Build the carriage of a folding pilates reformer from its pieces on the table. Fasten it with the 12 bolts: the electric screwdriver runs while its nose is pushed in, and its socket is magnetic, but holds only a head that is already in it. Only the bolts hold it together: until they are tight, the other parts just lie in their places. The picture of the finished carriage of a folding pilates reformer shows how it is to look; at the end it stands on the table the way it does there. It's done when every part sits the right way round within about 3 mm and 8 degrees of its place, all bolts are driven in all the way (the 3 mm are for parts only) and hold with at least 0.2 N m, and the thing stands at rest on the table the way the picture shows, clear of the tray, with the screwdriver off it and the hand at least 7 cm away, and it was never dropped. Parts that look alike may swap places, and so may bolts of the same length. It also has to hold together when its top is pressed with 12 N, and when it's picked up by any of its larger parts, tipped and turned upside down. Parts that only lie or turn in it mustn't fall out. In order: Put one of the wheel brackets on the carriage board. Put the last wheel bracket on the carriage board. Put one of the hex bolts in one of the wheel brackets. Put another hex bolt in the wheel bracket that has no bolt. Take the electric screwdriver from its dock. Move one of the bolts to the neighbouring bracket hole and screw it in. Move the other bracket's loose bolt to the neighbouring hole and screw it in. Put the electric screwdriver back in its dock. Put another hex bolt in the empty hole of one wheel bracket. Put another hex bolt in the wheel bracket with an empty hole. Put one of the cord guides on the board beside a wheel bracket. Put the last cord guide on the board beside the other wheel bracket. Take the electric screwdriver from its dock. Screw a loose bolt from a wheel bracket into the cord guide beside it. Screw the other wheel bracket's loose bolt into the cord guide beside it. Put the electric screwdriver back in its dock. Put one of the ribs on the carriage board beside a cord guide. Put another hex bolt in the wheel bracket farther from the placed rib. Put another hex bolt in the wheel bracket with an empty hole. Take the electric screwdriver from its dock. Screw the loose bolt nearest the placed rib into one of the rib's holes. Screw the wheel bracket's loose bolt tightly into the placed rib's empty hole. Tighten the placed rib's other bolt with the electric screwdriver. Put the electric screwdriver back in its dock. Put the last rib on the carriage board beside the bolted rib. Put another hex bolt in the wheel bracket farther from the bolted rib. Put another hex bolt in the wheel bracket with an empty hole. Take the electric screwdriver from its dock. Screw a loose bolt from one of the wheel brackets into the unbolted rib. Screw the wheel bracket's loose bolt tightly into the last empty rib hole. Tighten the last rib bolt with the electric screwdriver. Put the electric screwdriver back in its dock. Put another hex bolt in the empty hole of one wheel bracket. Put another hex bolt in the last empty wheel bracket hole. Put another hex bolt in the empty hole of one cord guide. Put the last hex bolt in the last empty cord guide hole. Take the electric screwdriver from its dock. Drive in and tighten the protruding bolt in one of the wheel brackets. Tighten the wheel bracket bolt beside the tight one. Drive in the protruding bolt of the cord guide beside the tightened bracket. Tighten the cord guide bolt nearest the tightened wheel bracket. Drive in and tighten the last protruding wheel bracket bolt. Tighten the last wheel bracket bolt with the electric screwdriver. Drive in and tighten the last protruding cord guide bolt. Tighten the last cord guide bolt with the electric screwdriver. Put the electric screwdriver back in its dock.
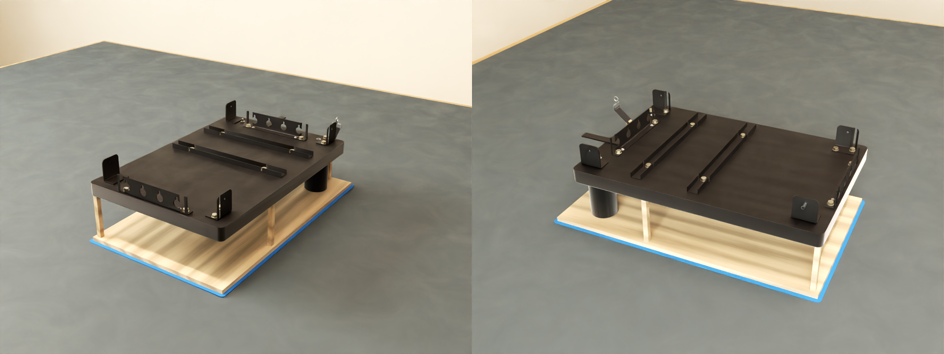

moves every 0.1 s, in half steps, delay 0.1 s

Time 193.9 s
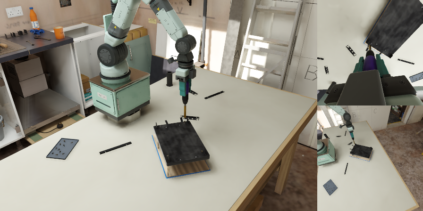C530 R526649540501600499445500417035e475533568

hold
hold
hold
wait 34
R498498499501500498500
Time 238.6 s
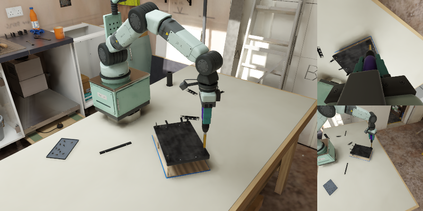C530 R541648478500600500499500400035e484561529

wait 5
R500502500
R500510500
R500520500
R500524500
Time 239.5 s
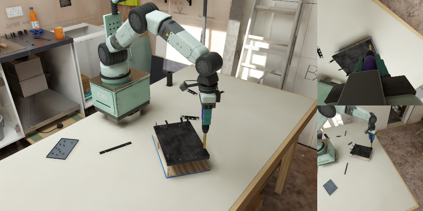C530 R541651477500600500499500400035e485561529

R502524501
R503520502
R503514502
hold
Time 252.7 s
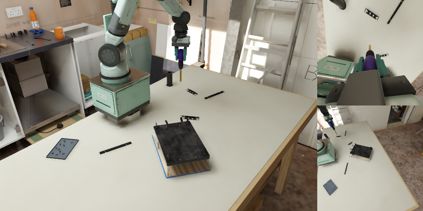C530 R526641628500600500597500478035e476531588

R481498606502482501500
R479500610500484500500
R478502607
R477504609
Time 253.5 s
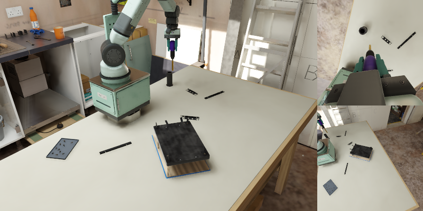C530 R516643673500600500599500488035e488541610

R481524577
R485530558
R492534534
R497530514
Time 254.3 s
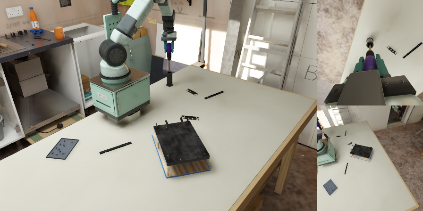C530 R512652686500600500599500488035e492548621

Re491496504
hold
hold
hold
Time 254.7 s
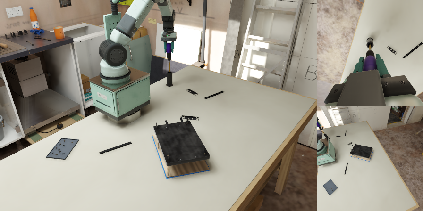C530 R512652686500600500599500488035e491547622

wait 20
R500504500
R500508500
R500512500
R500516500
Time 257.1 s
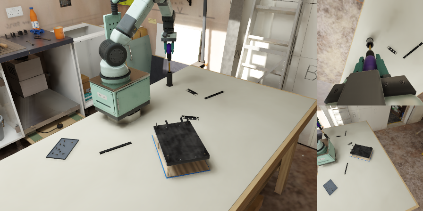C530 R512653686500600500599500488035e492548622

R500528500
R500540500
R500550500
R500554500
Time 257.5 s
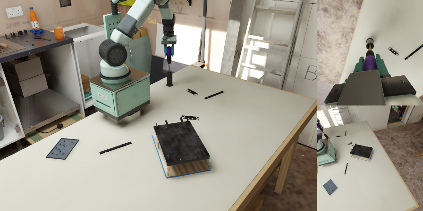C530 R512661686500600500599500488035e494552625

R500556500
R500552500
R500540500
R500528500
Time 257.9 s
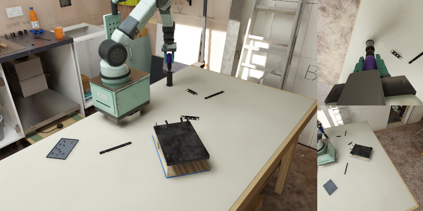C530 R512671687500600500599500488035e497557629

R500520500
R500512500
hold
hold
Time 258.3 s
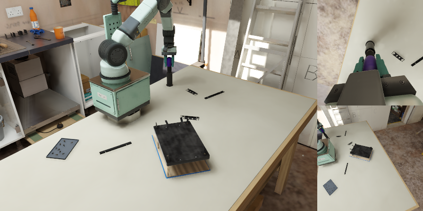C530 R512675686500600500599500488035e498559630

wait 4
R500500500500498500525
hold
R500500500500500500500
hold
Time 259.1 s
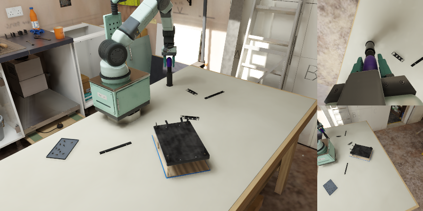C530 R512675686500600500599500489058e498559630

hold
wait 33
R500494500
R500474500
R500448500
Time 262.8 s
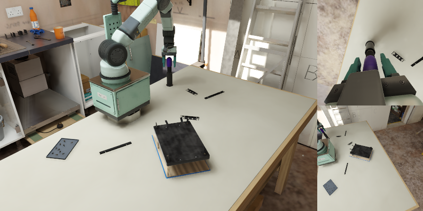C530 R512674686500600500599500488060e497558630

R500420500
R503410495500502500500
R511422481498510499500
R523446460498522496500
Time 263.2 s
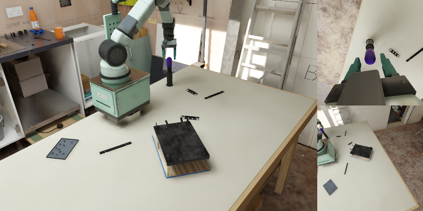C530 R513658686501600501599499487060e492549622

R538468434499534497500
R548482412500542496500
R550490400503550495500
R547496398507556495500
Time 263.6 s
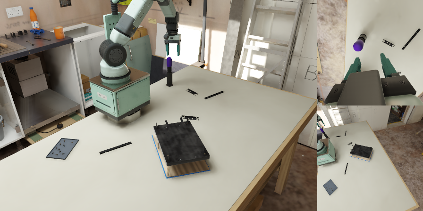C530 R521652671504600500593497462060e489542613

R543500396510560494500
R539502396513562494500
R537504395516566496500
R533506394519568499468
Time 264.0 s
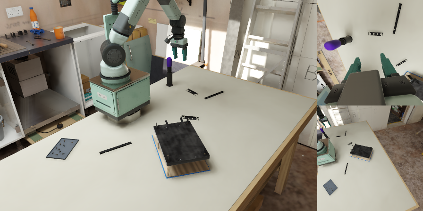C530 R531652647509599507563500422060e484536601

R526508393522570501500
R520508392524574502500
R515510393528576504500
R512510390528578507500
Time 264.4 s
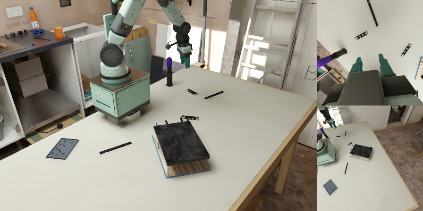C530 R535654627513598517522514403036e482534588

R507512391531580511500
R500512392532580513500
R492512392532578513500
R489512390532580516500
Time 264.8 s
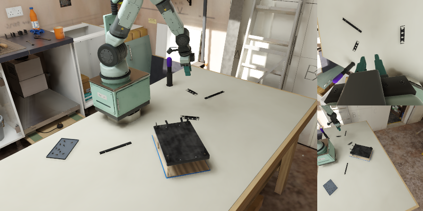C530 R536656604519594529465534413028e480535568

R482514393535580520500
R475514394534580522500
R470514395533580523500
R463514399532580525500
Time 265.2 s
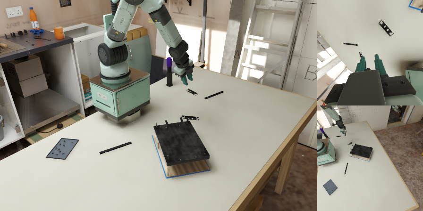C530 R532659579527588539416541464028e472539549

R458514400534580526500
R454514403532578525500
R450516402529576526500
R443518403527578525500
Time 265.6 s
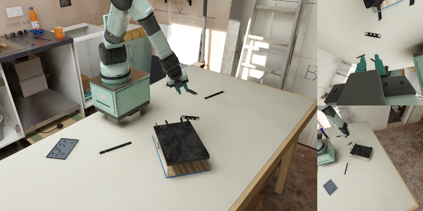C530 R524662561533585542406528518028e464541539

R440518408526576524500
R434518410525576521500
R429518414521576519500
R423522417521576516500
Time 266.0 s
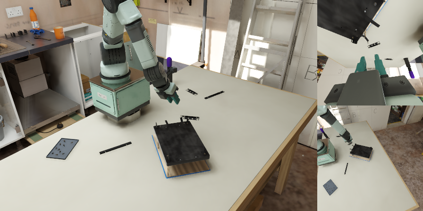C530 R511665542542583537428506569028e455542534

R419520424518572513500
R414520425516574509500
R412518432512570507500
R409518437512568502500
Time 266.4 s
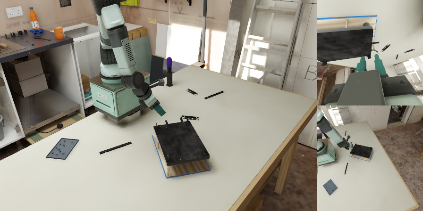C530 R494669526551583523473490596028e443544530

R402518442510568499500
R401518451506564494500
R397518455503562490500
R392516459502560485500
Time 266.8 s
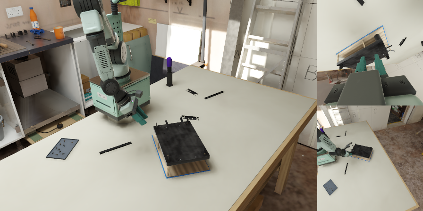C530 R473673514559581501521483596028e424547528

R395516466498552483500
R396516473495548481500
R392516480492544477500
R392516487488538477500
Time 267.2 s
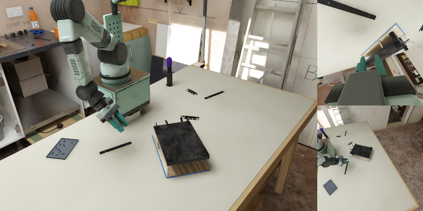C530 R451677507565572476553479582028e404554528

R390518495481528480500
R388518503474520485500
R387518512471514490500
R392518519473510491500
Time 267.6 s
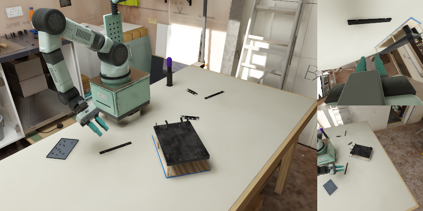C530 R425680506568556452565484574028e383566534

R394522525473510494500e414558554
R397522531475508495500
R399522537480508495500
R402524543481506496500
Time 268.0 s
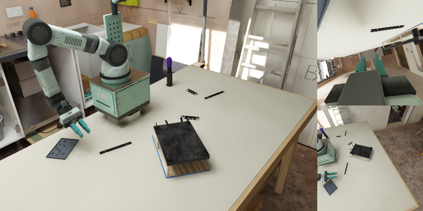C530 R406684512567545441569493572028e366578545

R405526549485506498500
R408530556488506498500
R421534554490504497500
R432540551492502498500
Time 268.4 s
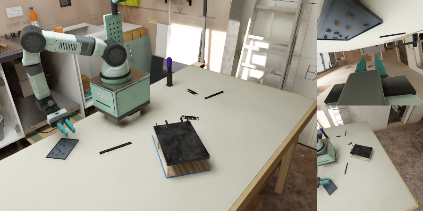C530 R387690522565537434572498570028e357589556

R448546542
R468546528
R482542515
R493532505
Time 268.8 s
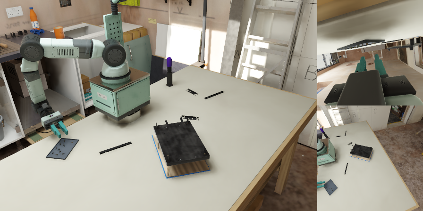C530 R377699530565534433572500570028e352600560

R500518500
R500506500
hold
hold
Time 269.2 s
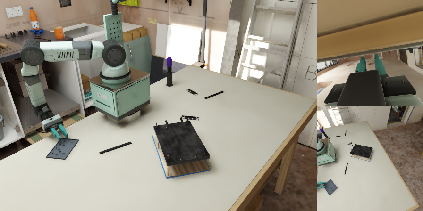C530 R376702530565535433572500569028e352602561

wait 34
R500500500500500500484
R500502500
R502506501
R502508501
R500510500
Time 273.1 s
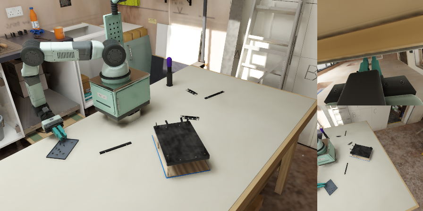C530 R377703530565534433572500569012e352603561

R500508500
R500508500
R500506500
R500504500
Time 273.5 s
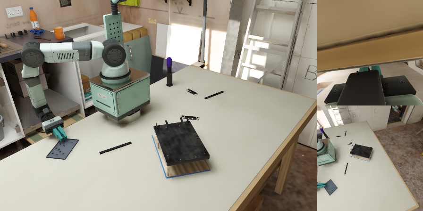C530 R377705530565534433572500569012e352605561

R500502500
R500502500
R500502500
hold
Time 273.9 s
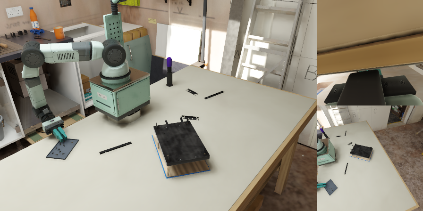C530 R377706530565534433572500569012e352605561

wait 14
R500500500500500500488
hold
hold
hold
hold
